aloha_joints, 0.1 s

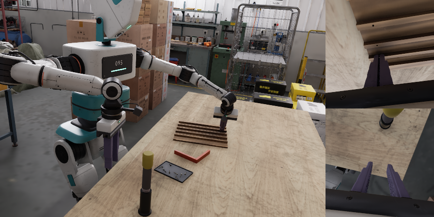R joints 119 64 -122 110 -80 81 22, 420 -331 177, 0 0 -100, 34 -94 0, 38. L joints 69 45 -82 58 57 -95 -51, 505 517 38, -20 47 -86, -92 -39 0, 2. Torso joints 352. Base. Camera 982 -924 678, -50 80 -35, 83 55 7
[1.206, 0.779, -1.438, 1.016, 0.992, -1.660, -0.898, 0.01, 2.085, 1.119, -2.136, 1.923, -1.398, 1.411, 0.378, 0.30, 0.352, 0.000, 0.000, 0.000]

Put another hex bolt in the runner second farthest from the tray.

[1.208, 0.774, -1.439, 1.006, 0.992, -1.658, -0.903, 0.00, 2.085, 1.119, -2.136, 1.922, -1.398, 1.411, 0.378, 0.30, 0.352, 0.000, 0.000, 0.000]
